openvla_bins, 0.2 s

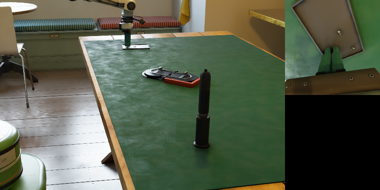R -82 -285 2442, -1 94 34, -17 33 -93, 7. Base. Camera 578, 0 -94 -34

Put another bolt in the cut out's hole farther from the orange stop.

128 128 128 128 128 128 10 128 128 128
